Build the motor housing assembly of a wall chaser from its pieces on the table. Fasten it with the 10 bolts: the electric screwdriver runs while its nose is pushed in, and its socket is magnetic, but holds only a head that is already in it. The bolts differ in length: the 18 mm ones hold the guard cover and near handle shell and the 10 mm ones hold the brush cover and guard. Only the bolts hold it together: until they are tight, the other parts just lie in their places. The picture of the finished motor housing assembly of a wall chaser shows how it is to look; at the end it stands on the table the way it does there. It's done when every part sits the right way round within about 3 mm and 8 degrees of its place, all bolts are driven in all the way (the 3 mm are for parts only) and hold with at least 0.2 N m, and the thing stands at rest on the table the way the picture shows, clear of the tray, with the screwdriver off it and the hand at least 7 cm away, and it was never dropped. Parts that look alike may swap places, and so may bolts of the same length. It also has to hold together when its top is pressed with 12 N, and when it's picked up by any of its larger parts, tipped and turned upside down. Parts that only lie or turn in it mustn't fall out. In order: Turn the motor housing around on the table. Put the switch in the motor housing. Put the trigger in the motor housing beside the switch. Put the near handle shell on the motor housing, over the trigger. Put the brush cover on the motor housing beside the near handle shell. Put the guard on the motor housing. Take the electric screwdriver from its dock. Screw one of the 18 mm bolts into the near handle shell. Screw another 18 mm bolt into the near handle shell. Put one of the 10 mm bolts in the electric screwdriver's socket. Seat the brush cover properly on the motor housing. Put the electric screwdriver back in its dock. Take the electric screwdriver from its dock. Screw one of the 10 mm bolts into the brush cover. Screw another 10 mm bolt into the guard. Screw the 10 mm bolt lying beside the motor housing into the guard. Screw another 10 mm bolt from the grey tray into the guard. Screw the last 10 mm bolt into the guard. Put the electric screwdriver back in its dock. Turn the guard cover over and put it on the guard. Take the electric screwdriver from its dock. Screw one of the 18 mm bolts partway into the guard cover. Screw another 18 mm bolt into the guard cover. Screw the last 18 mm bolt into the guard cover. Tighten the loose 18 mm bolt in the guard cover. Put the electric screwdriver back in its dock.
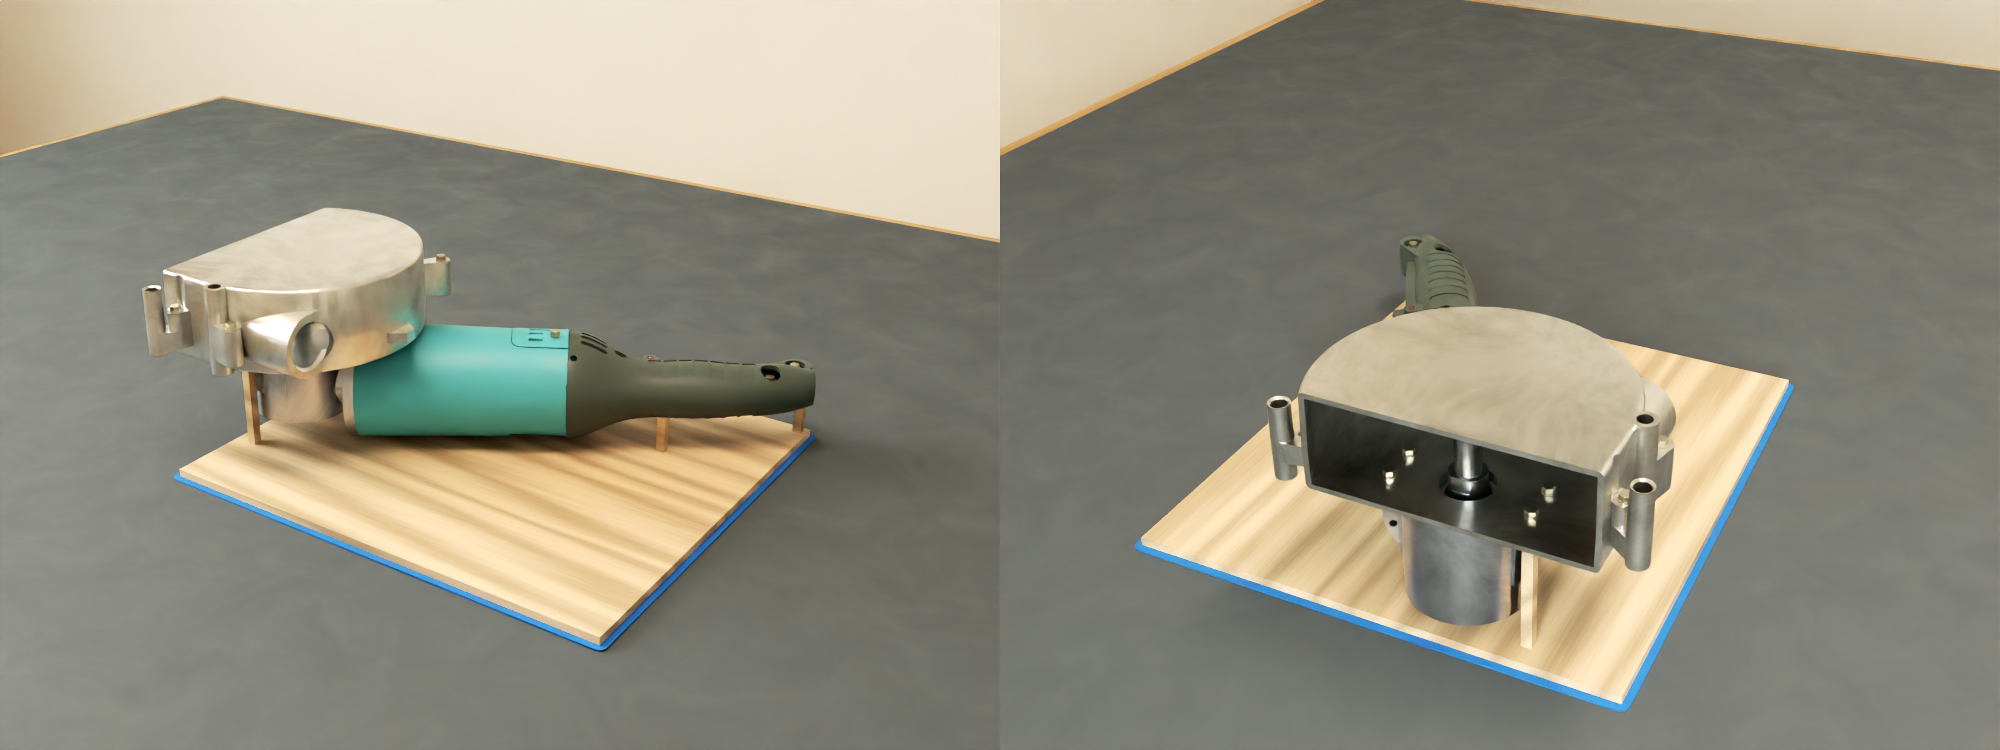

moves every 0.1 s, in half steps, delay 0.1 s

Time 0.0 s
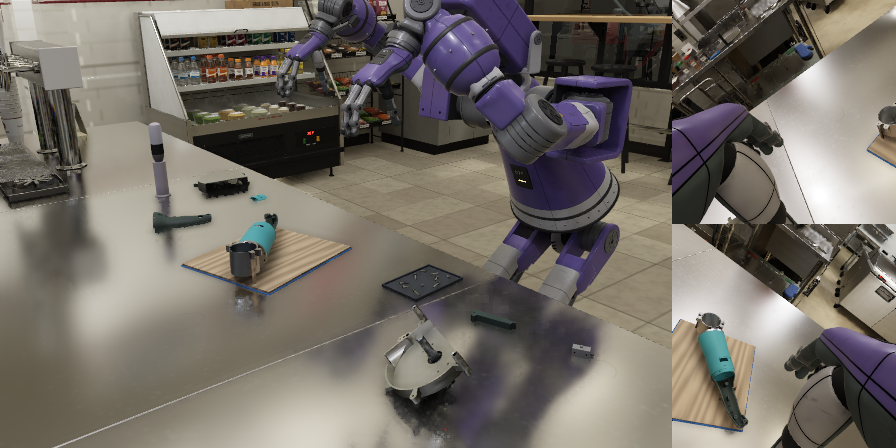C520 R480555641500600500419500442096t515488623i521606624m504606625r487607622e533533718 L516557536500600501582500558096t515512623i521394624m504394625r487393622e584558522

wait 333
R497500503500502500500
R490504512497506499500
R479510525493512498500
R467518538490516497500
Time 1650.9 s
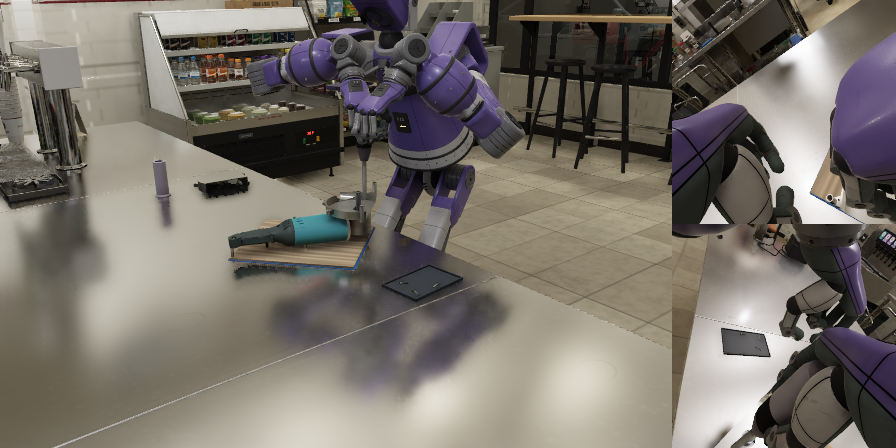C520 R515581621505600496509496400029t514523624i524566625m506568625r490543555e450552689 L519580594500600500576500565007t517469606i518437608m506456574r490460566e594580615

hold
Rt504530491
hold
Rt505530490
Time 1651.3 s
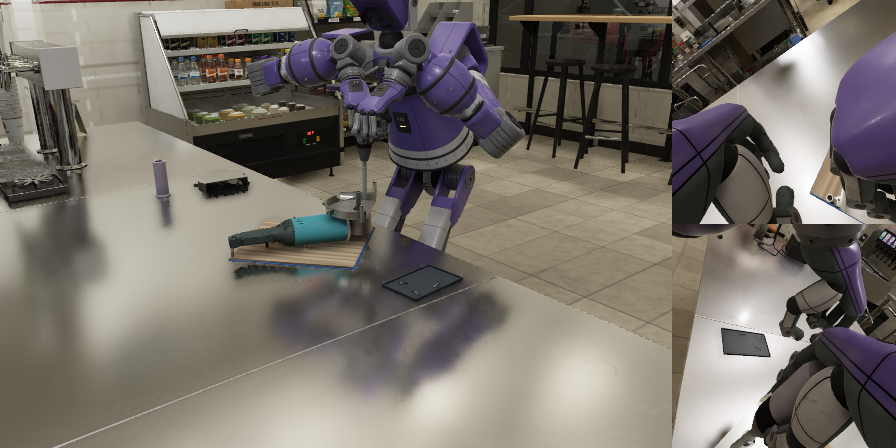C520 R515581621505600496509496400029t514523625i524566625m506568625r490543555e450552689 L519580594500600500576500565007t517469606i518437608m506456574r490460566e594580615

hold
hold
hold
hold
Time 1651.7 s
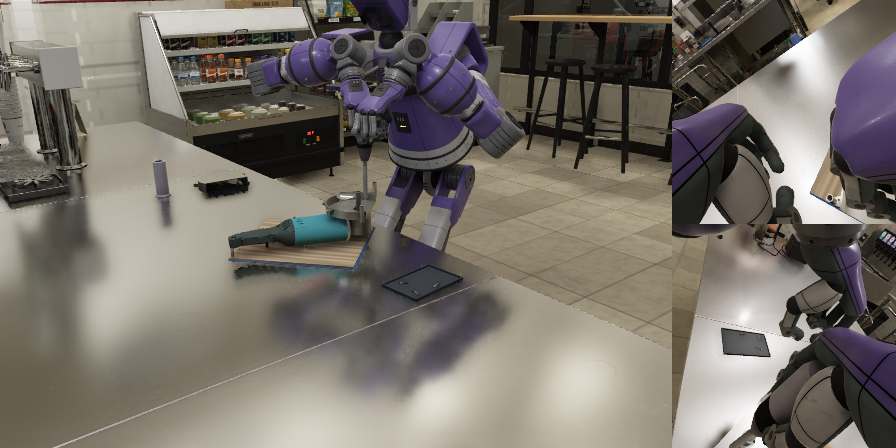C520 R515581621505600496509496400029t515523625i524566625m506567625r490543555e450552689 L519580594500600500576500565007t517469606i518437608m506456574r490460566e594580615

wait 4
Ri497484495
hold
hold
hold
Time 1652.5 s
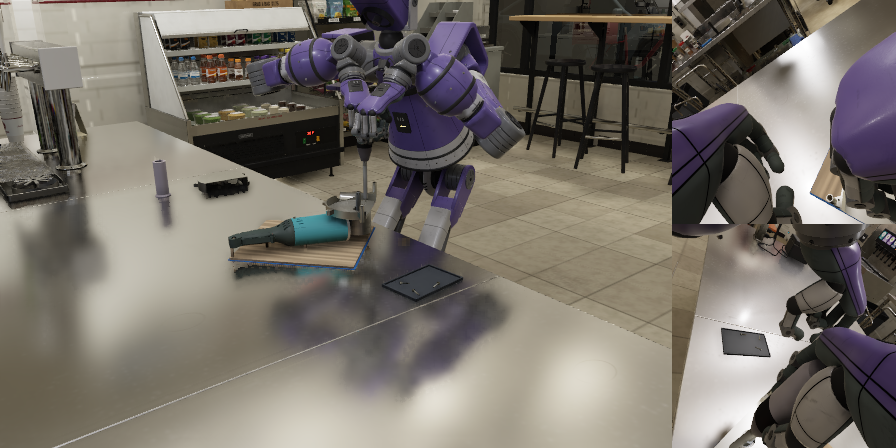C520 R515581621505600496509496400029t515523625i524567625m506567625r490543555e450552689 L519580594500600500576500565007t517469606i518437608m506456574r490460566e594580615

hold
hold
hold
hold
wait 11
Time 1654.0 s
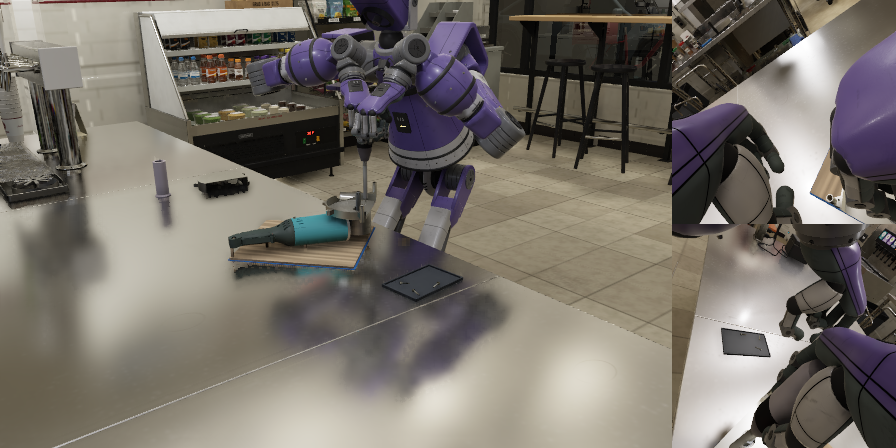C520 R515581621505600496509496400029t515523625i524567625m506567625r490543555e450552689 L519580594500600500576500565007t517469606i518437608m506456574r490460566e594580615

hold
hold
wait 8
Rt503530490
hold
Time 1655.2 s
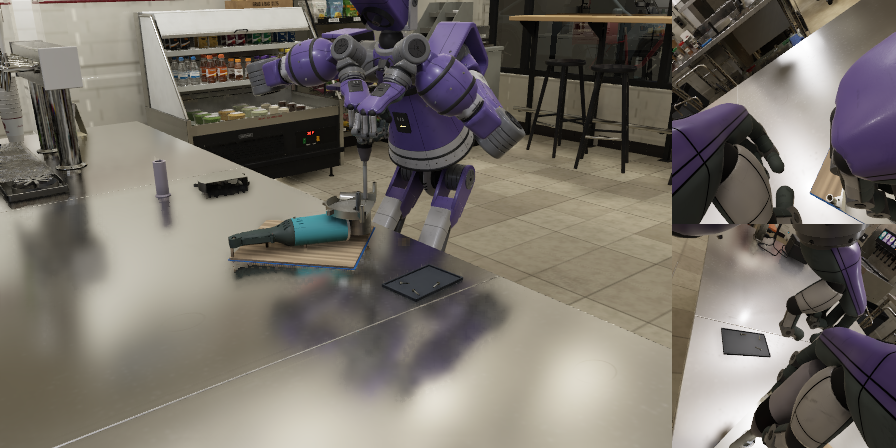C520 R515581621505600496509496400029t515523625i524567625m506567625r490543555e450552689 L519580594500600500576500565007t517469606i518437608m506456574r490460566e594580615

hold
hold
hold
hold
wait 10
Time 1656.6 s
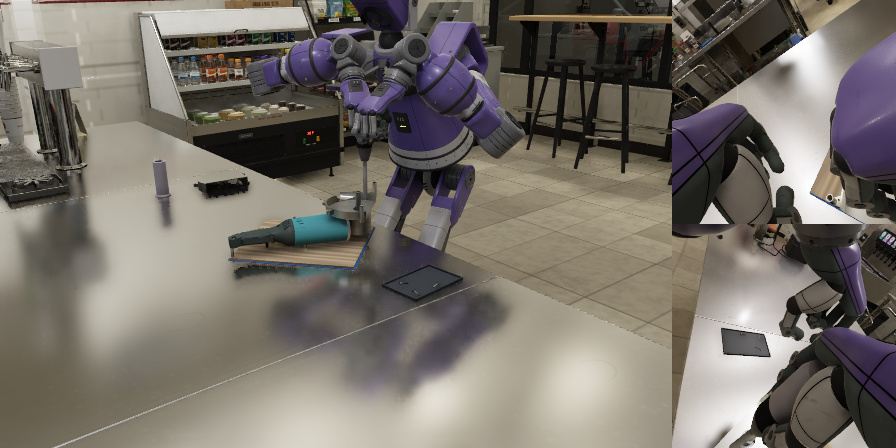C520 R515581621505600496509496400029t515523625i524567625m506567625r490543555e450552689 L519580594500600500576500565007t517469606i518437608m506456574r490460566e594580615

R499498503
hold
R499500503
R499502503
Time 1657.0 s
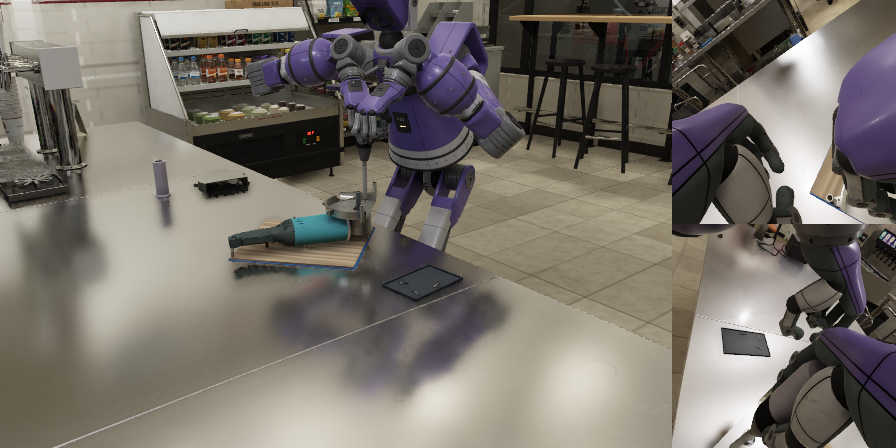C520 R515581621505600496509496400029t515523625i524567625m506567625r490543555e450552689 L519580594500600500576500565007t517469606i518437608m506456574r490460566e594580615

hold
hold
R500498500
hold
hold
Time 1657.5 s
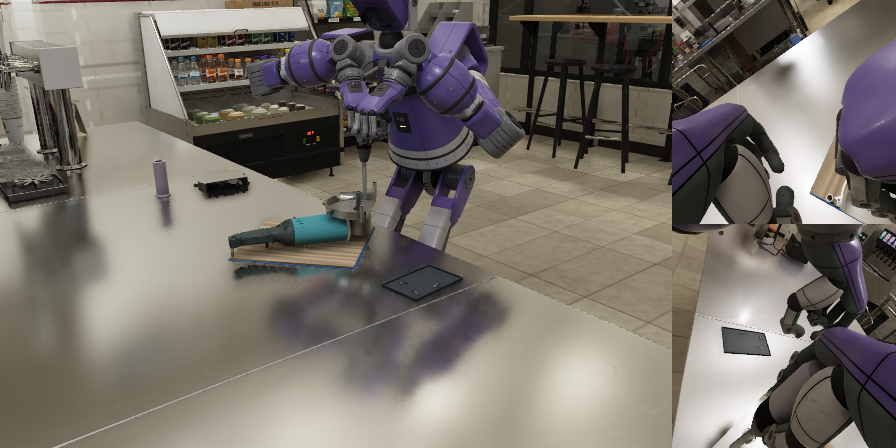C520 R515582621505600496509496400029t515523625i524567625m506567625r490543555e450553690 L519580594500600500576500565007t517469606i518437608m506456574r490460566e594580615

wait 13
R500500500
hold
R501500502
R501500502
R500500500
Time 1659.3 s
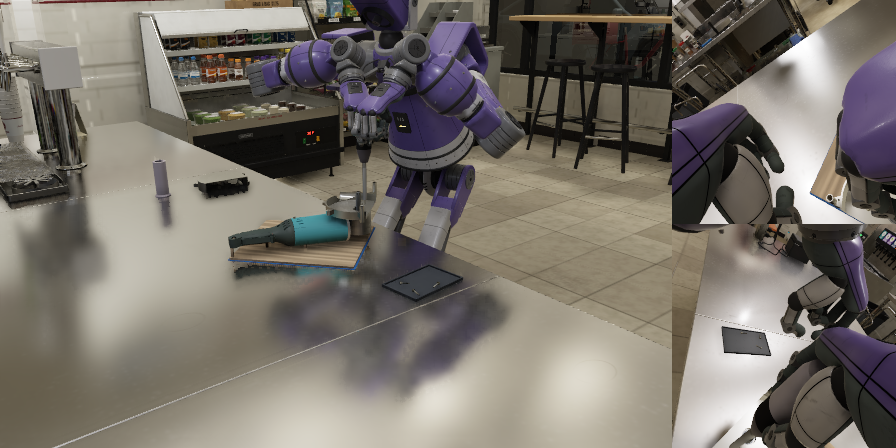C520 R515582621505600496509496400029t515523625i524567625m506567625r490543555e450553690 L519580594500600500576500565007t517469606i518437608m506456574r490460566e594580615

R500500500
R500500500
R500502500
R500502500
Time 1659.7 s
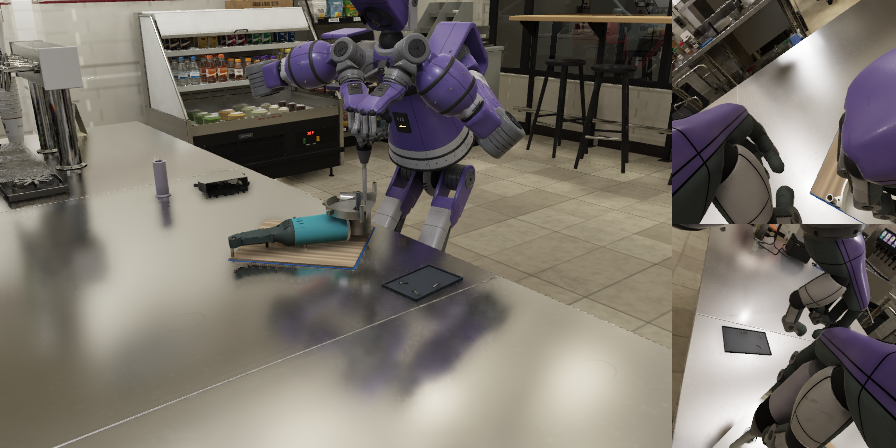C520 R515583621505600496509496400029t515523625i524567625m506567625r490543555e450553690 L519580594500600500576500565007t517469606i518437608m506456574r490460566e594580615

R500502500
R498502501
R498502501
hold
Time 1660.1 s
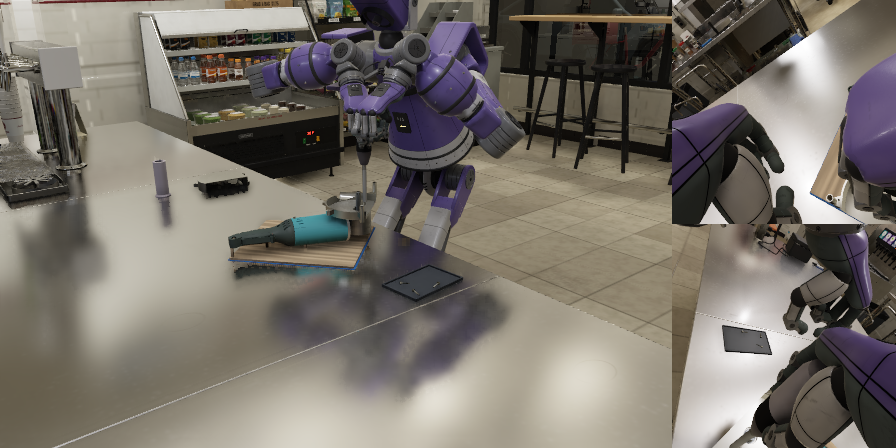C520 R515584621504600496509496400029t515523625i524567625m506567625r490543555e450554690 L519580594500600500576500565007t517469606i518437608m506456574r490460566e594580615

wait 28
Rm500488496
hold
hold
Rm500487495
hold
hold
hold
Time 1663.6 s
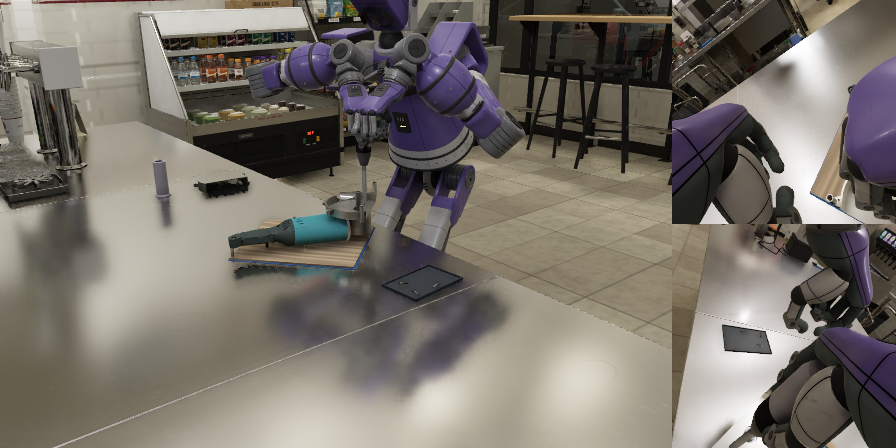C520 R515584621504600496509496400029t515523625i524567625m507568625r490543555e450554690 L519580594500600500576500565007t517469606i518437608m506456574r490460566e594580615

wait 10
Rm499487495
R500500500
R500504500
R500510500
R501514502
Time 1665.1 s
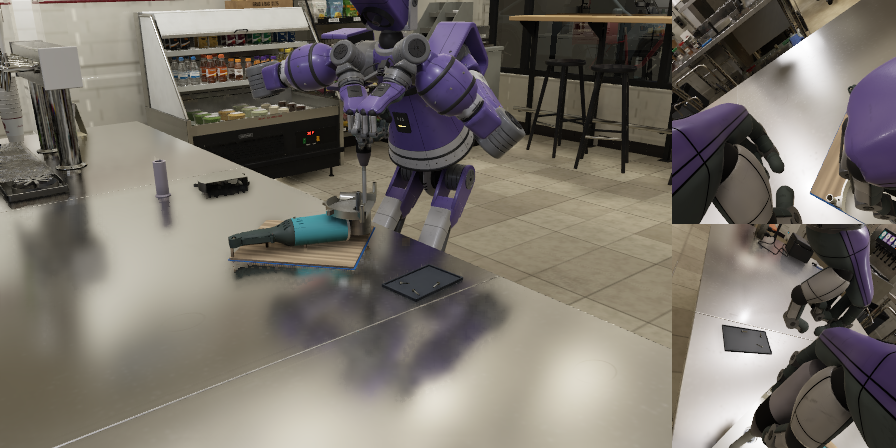C520 R515585621505600496509495400029t515523625i524567625m506567625r490543555e450555690 L519580594500600500576500565007t517469606i518437608m506456574r490460566e594580615

hold
hold
R498510501
hold
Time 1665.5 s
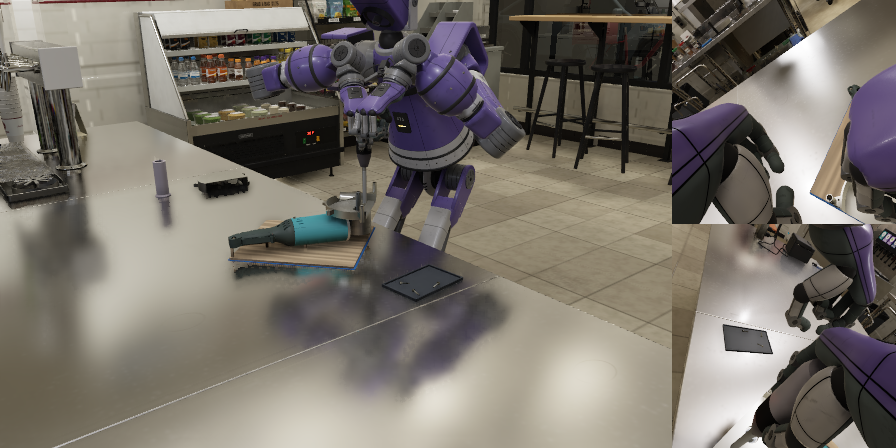C520 R515585621505600496509495400029t515523625i524567625m506567625r490543555e450555690 L519580594500600500576500565007t517469606i518437608m506456574r490460566e594580615

R500510500
R500510500
hold
R498510501
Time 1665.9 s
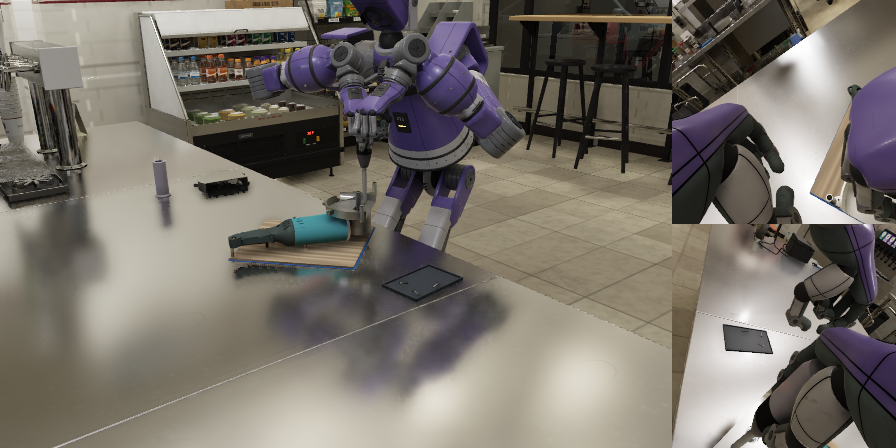C520 R515586621505600496509495401029t515523625i524567625m506567625r490543555e450555690 L519580594500600500576500565007t517469606i518437608m506456574r490460566e594580615

hold
R498510501
R498512501
hold
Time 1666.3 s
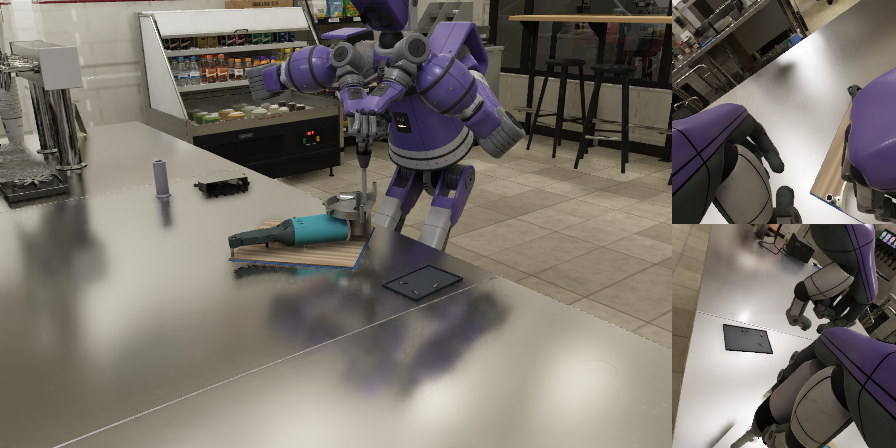C520 R515586621505600496509495401029t515523625i524567625m506567625r490543555e450556690 L519580594500600500576500565007t517469606i518437608m506456574r490460566e594580615

hold
hold
hold
hold
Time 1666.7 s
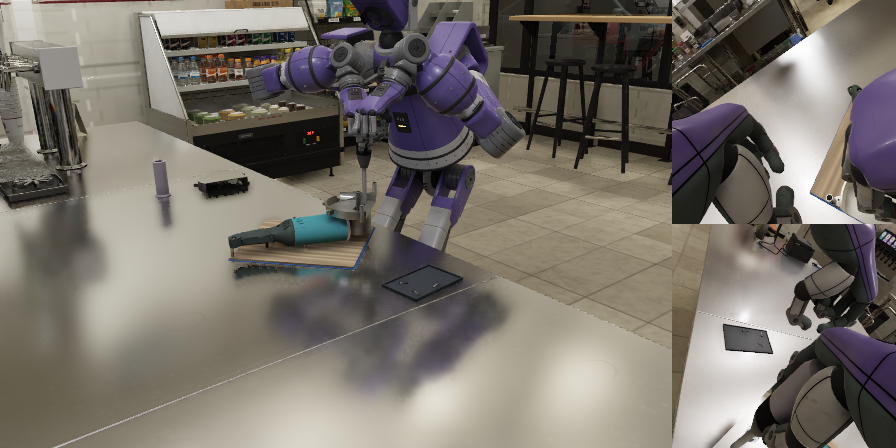C520 R515586621505600496509495401029t515523624i524567625m506567625r490543555e450556690 L519580594500600500576500565007t517469606i518437608m506456574r490460566e594580615

hold
R500512500
hold
hold
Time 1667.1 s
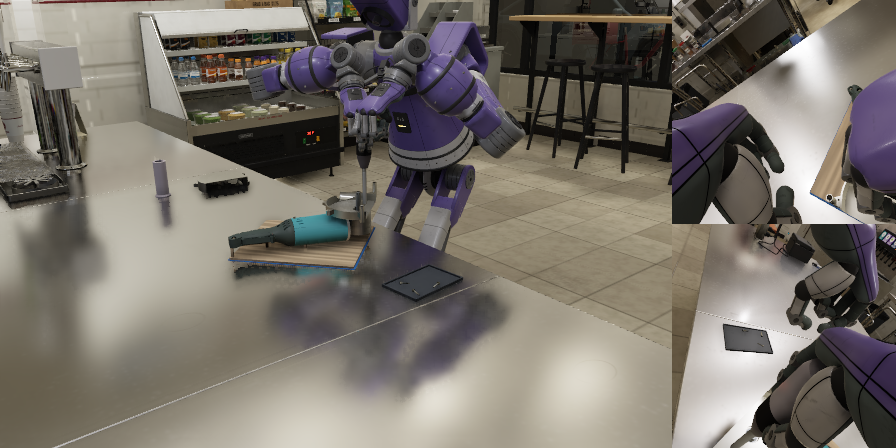C520 R515586621505600495509495401029t515523624i524567625m506567625r490543555e450556690 L519580594500600500576500565007t517469606i518437608m506456574r490460566e594580615

hold
R498510501503502501500
hold
R498512501t502530490
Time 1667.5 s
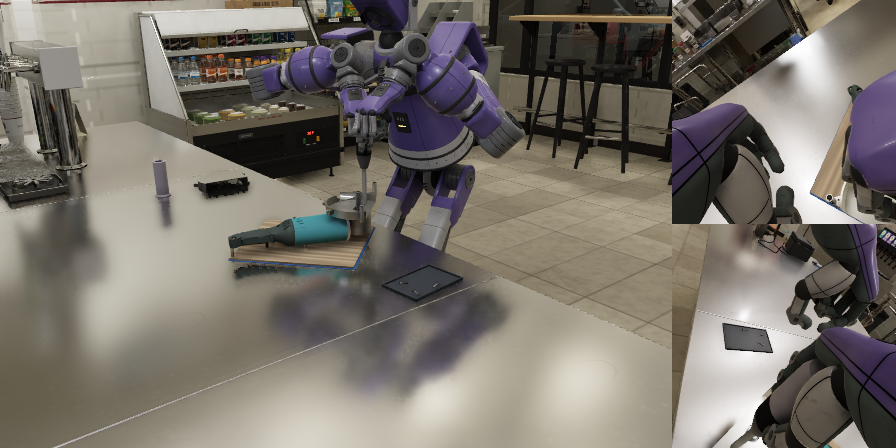C520 R515586621504600496508496400029t515523625i524567625m506567625r490543555e450556690 L519580594500600500576500565007t517469606i518437608m506456574r490460566e594580615

hold
hold
hold
hold
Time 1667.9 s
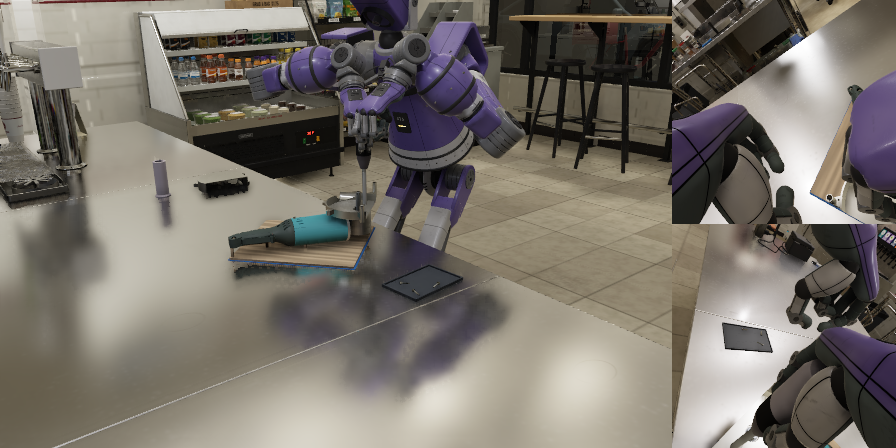C520 R515586621504600496508496400029t514523624i524567625m506568625r490543555e450556690 L519580594500600500576500565007t517469606i518437608m506456574r490460566e594580615

Rt504529490
hold
hold
R500512500t503530490
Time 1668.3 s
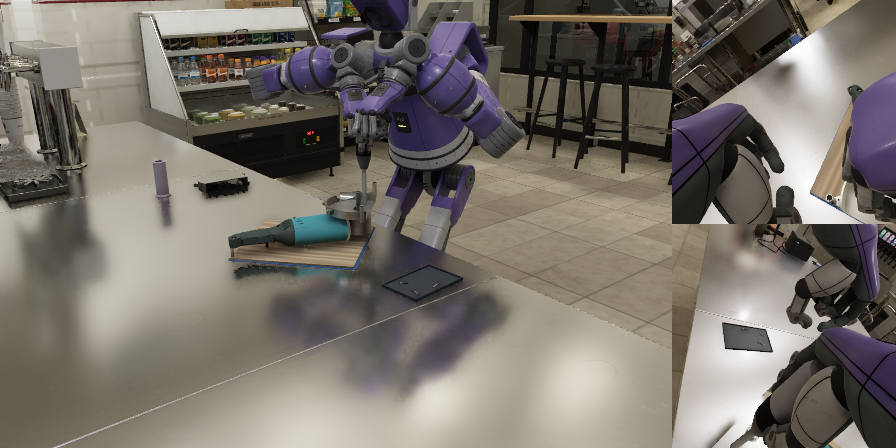C520 R515587621504600496508496400029t515523624i524567625m506568625r490543555e450556690 L519580594500600500576500565007t517469606i518437608m506456574r490460566e594580615

hold
R497498499500500500500t511530491
R497498499t512530490
Rt508530490
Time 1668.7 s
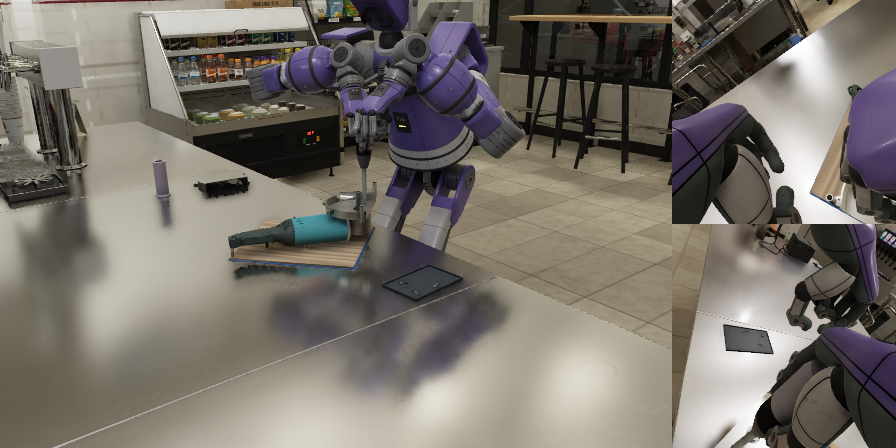C520 R515586621505600496509495401029t515523624i524566625m506567625r490543555e450556690 L519580594500600500576500565007t517469606i518437608m506456574r490460566e594580615

hold
Rt503530490m500488496
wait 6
Rt502530490
hold
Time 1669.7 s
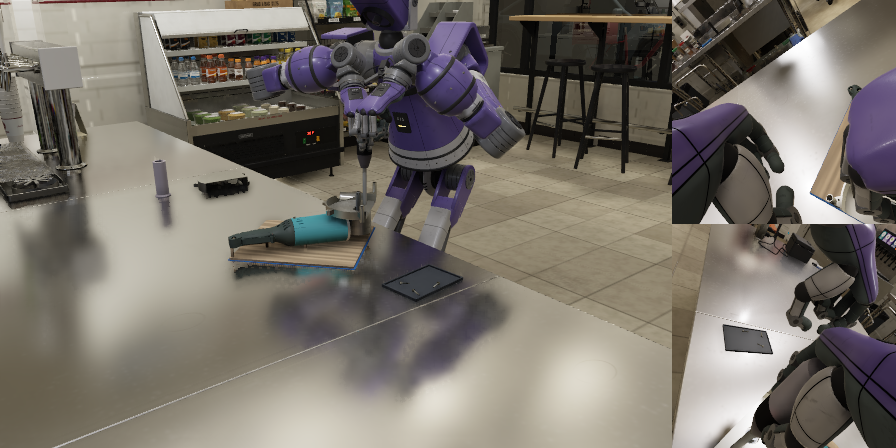C520 R515586621505600496509495400029t516523624i524567626m506567625r490543555e450556690 L519580594500600500576500565007t517469606i518437608m506456574r490460566e594580615

hold
hold
hold
hold
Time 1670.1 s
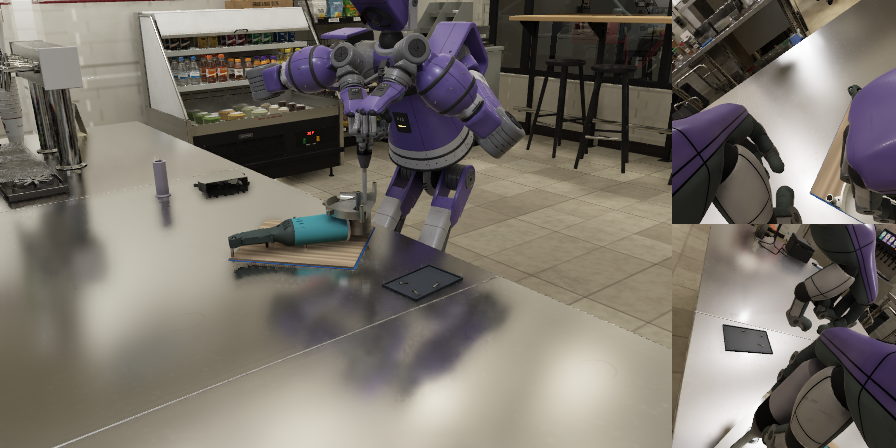C520 R515586621505600496509495400029t516523624i524567626m506567625r490543555e450556690 L519580594500600500576500565007t517469606i518437608m506456574r490460566e594580615

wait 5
R499498503
R499490503
R500486500
R501482497
R500484500
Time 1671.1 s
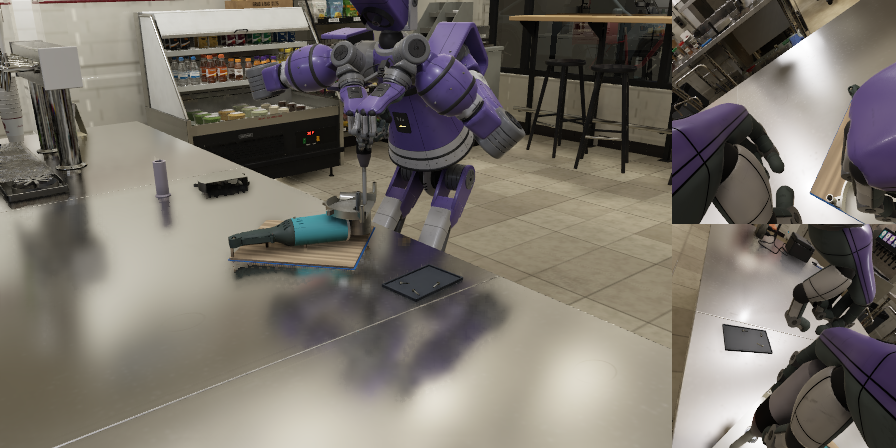C520 R515585621505600496509495400029t515523624i524567626m506567625r490543555e450555690 L519580594500600500576500565007t517469606i518437608m506456574r490460566e594580615

R501486502
R498484501i497483494
R500482500
R500482500
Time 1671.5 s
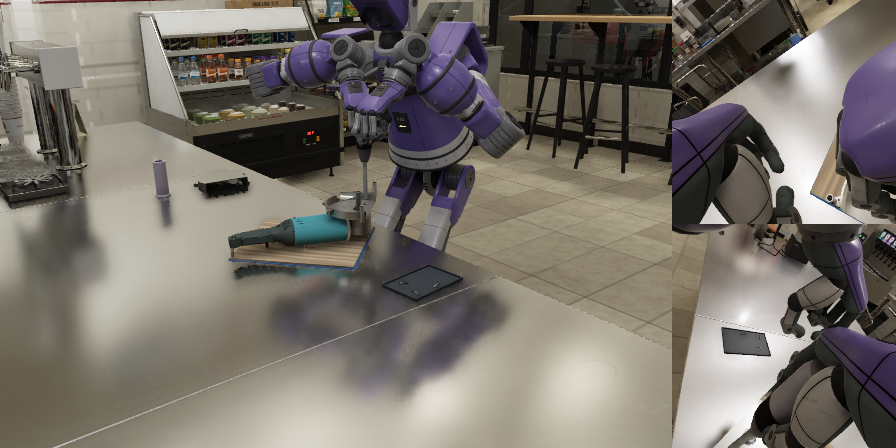C520 R515581621505600496509495400029t515523624i524567626m506567625r490543555e450553689 L519580594500600500576500565007t517469606i518437608m506456574r490460566e594580615

R500482500
R500486500
hold
Rt502530490
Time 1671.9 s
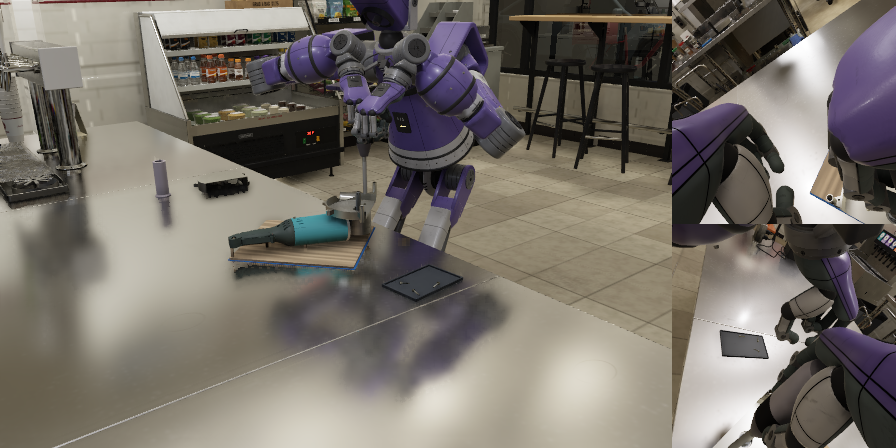C520 R515578621505600496509496400029t515523624i524567625m506567625r490543555e450551689 L519580594500600500576500565007t517469606i518437608m506456574r490460566e594580615

hold
hold
hold
Rm500487495
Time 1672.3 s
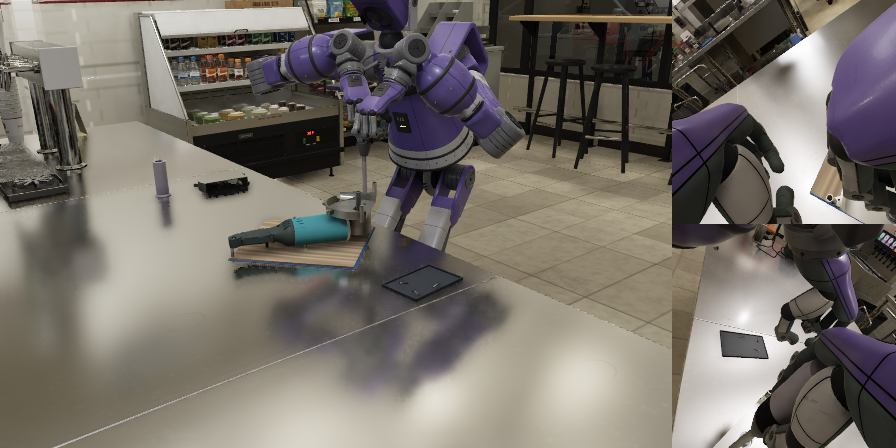C520 R515578621505600496509495400029t515523624i523567625m506568625r490543555e450551689 L519580594500600500576500565007t517469606i518437608m506456574r490460566e594580615

Rt503530490
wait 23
Rt504530490
hold
hold
hold
Rt503530490
hold
hold
hold
hold
hold
hold
hold
hold
hold
hold
hold
hold
Rt502530490
hold
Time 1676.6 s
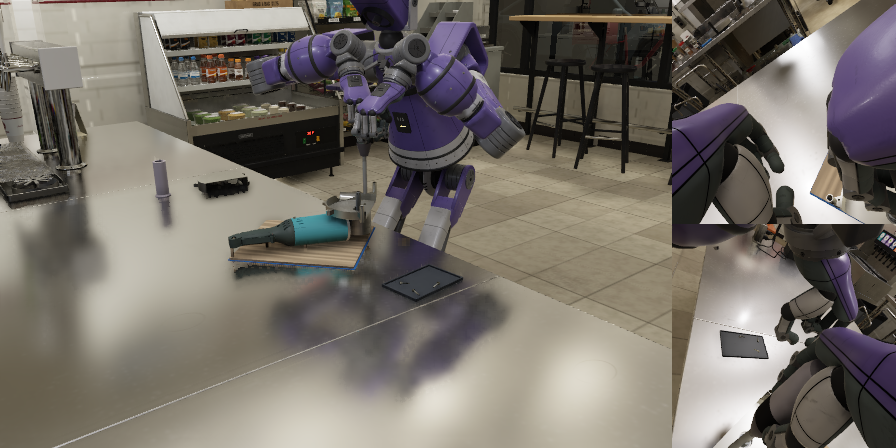C520 R515578621505600496509495400029t515523624i523567625m506567625r490543555e450552689 L519580594500600500576500565007t517469606i518437608m506456574r490460566e594580615

hold
hold
Rm500487494
hold
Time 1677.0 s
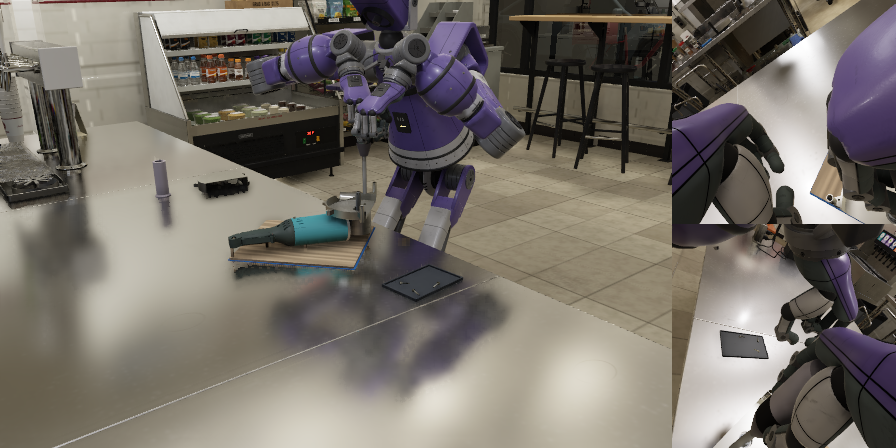C520 R515578621505600496509495400029t515523624i523567625m506567625r490543555e450552689 L519580594500600500576500565007t517469606i518437608m506456574r490460566e594580615

Ri498484495
Rm500487495
hold
Rt504530491
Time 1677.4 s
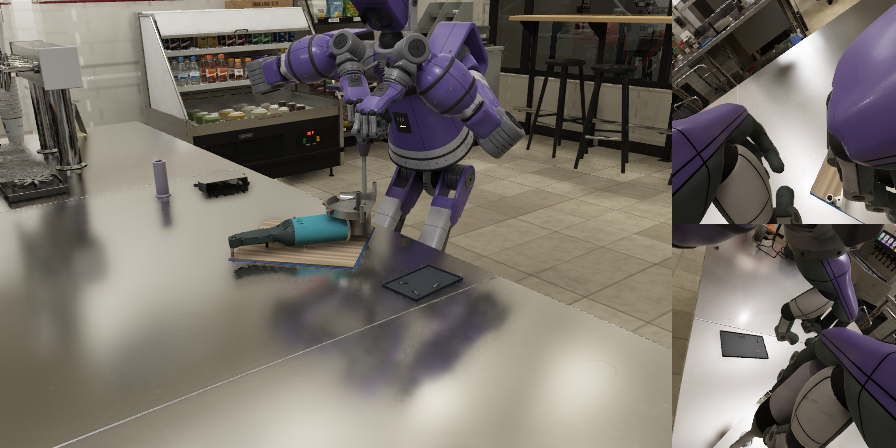C520 R515578621505600496509495400029t514523624i524567625m506567625r490543555e450552689 L519580594500600500576500565007t517469606i518437608m506456574r490460566e594580615

hold
hold
Rt503530490
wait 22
Rt504530490
hold
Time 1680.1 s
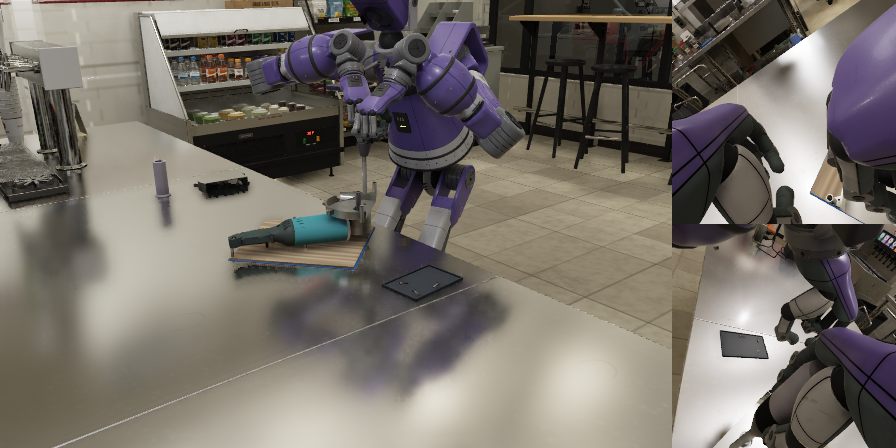C520 R515578621505600496509495400029t515523625i524567625m506567625r490543555e450552689 L519580594500600500576500565007t517469606i518437608m506456574r490460566e594580615

hold
Rt503530490
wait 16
Rt502530490
hold
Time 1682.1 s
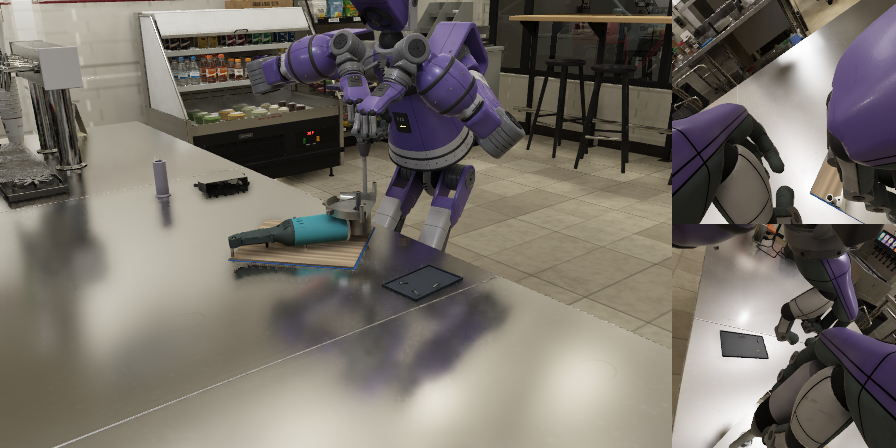C520 R515578621505600496509495400029t515523625i524567625m506567625r490543555e450552689 L519580594500600500576500565007t517469606i518437608m506456574r490460566e594580615

hold
Rt503530490
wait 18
Rt504530490
hold
hold
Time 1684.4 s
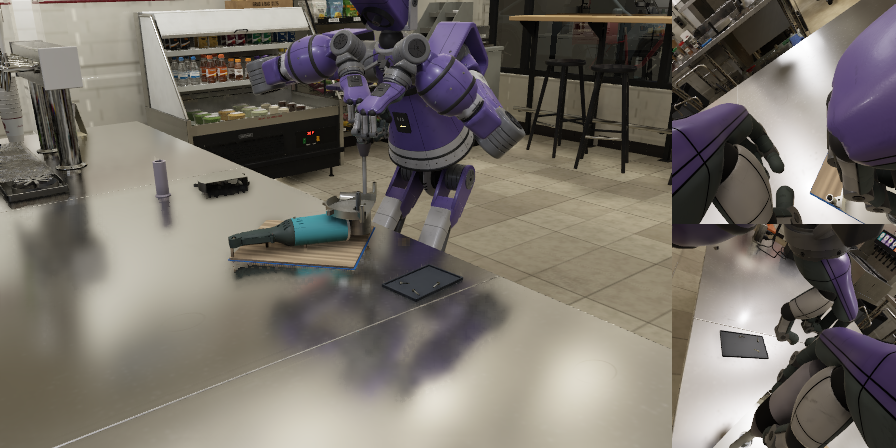C520 R515578621505600496509495400029t515523625i524567625m506567625r490543555e450552689 L519580594500600500576500565007t517469606i518437608m506456574r490460566e594580615

Rt503530490
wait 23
Rt502530490
hold
hold
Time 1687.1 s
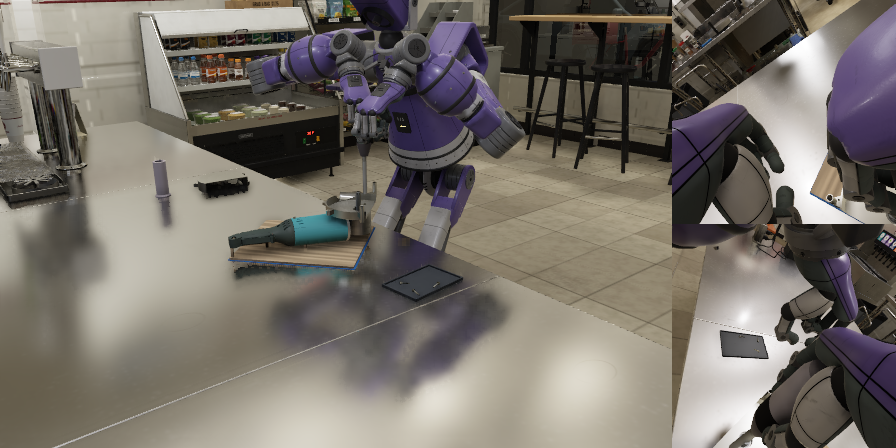C520 R515578621505600496509495400029t515523625i524567625m506567625r490543555e450552689 L519580594500600500576500565007t517469606i518437608m506456574r490460566e594580615

Rt503530490
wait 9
Ri497483494
hold
hold
hold
Rt504530490
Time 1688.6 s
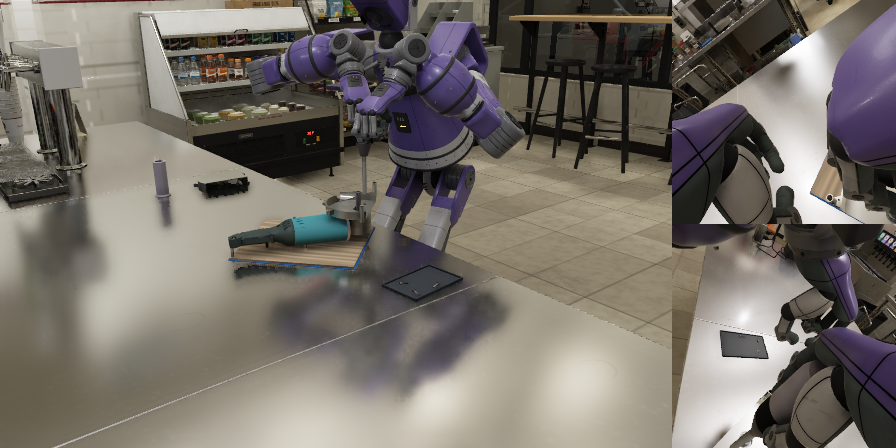C520 R515578621505600496509495400029t515523624i523567625m506567625r490543555e450552689 L519580594500600500576500565007t517469606i518437608m506456574r490460566e594580615

hold
hold
hold
Rt503530490
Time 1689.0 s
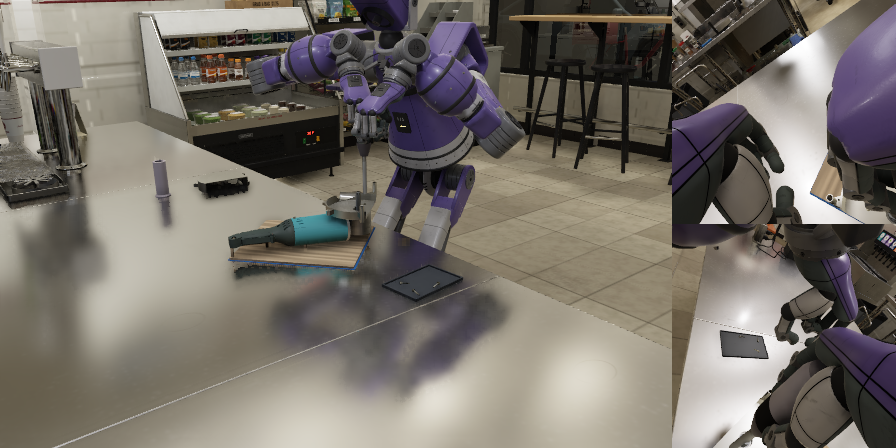C520 R515578621505600496509495400029t515523625i524567625m506567625r490543555e450552689 L519580594500600500576500565007t517469606i518437608m506456574r490460566e594580615

hold
Ri498484495
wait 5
Rt502530490
hold
hold
hold
Rt503530490
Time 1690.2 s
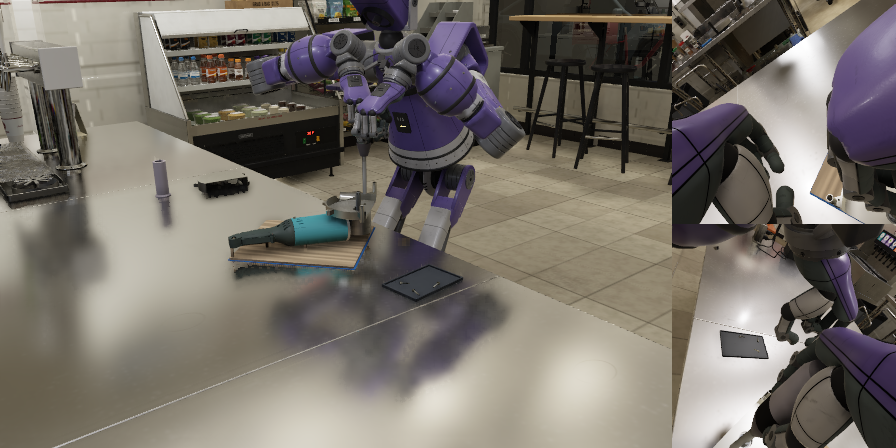C520 R515578621505600496509495400029t515523625i524567625m506567625r490543555e450552689 L519580594500600500576500565007t517469606i518437608m506456574r490460566e594580615

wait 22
R500496500
R500478500
R498456501
R474448505500504500500
R440452511500510500500
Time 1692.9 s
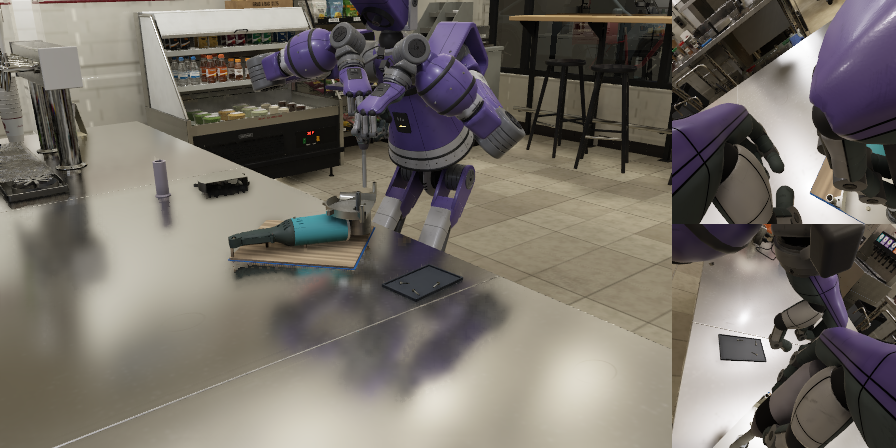C520 R513571621505600496508495400029t515523624i524567625m506567625r490543555e450548689 L519580594500600500576500565007t517469606i518437608m506456574r490460566e594580615

R415468518502516499500e460482547
R405484526503518501500t504530490
R404494529501518502500
R404496529503518501500
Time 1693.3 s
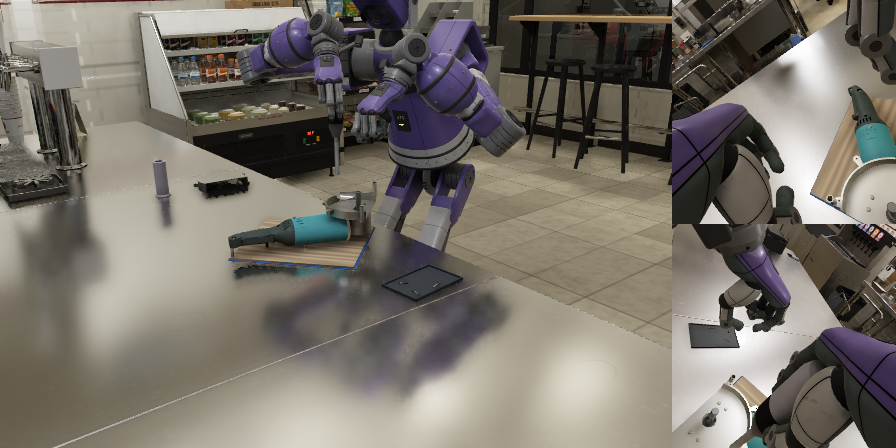C520 R493567626504600496495496400029t515523625i524567625m506567625r490543555e440546701 L519580594500600501576500565007t517469606i518437608m506456574r490460566e595579615

R403494527503518501500
R403496527503518501500t503530490
R399494526501518502500e470498562
R400494524501518502500
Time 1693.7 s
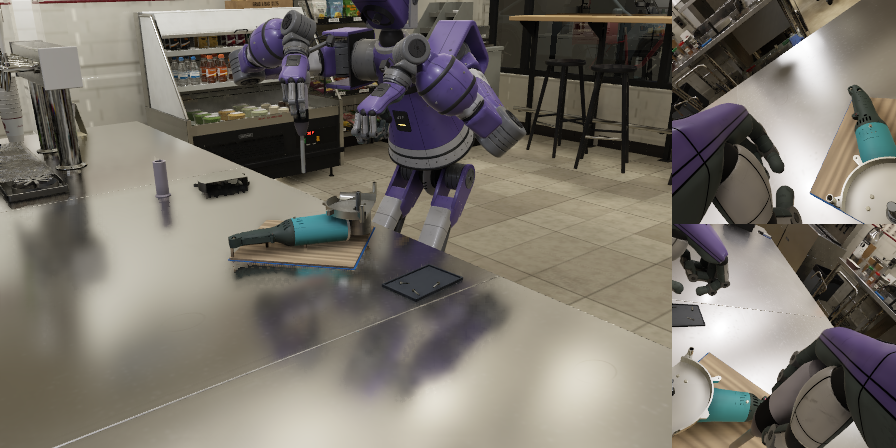C520 R472567632503600497481497402029t516523625i524567625m506567625r490543555e433547714 L519580594500600500576500565007t517469606i518437608m506456574r490460566e595579615

R401496521503518501500
R401498519503518501500m500488496
R395496521501518502500t502530490
R394494524501518502500
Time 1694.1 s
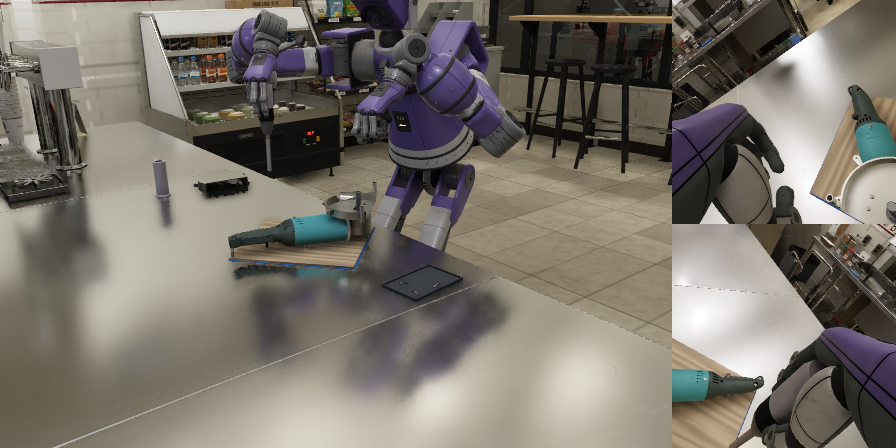C520 R449566636502600497468498405029t515523625i524567625m506567625r490543555e429548725 L519580594500600500576500565007t517469606i518437608m506456574r490460566e595579615

R396494525502518499500e490494542
R396494523502518499500m500487495
R398490523501518502500
R405488524501518502500
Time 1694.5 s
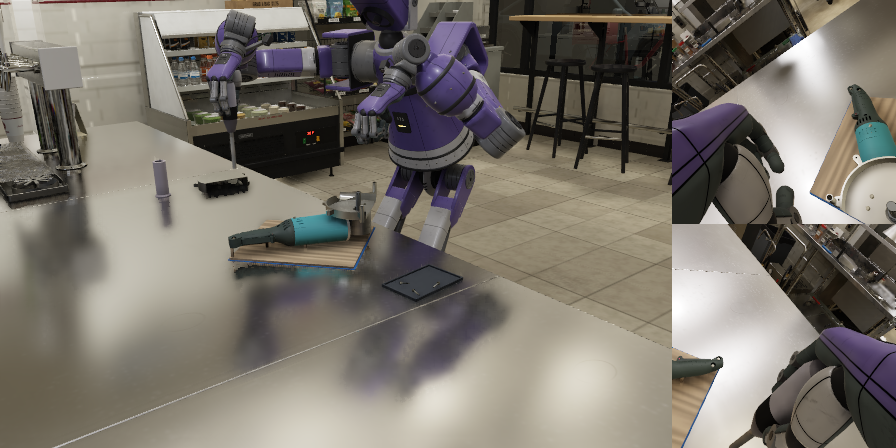C520 R426565642502600498456499410029t515523624i524567625m506568625r490543555e428547733 L519580594500600500576500565007t517469606i518437608m506456574r490460566e594580615

R405492524501518502500
R400496524501518502500
R401496521501518502500t503530490e498490507
R401492519501518502500
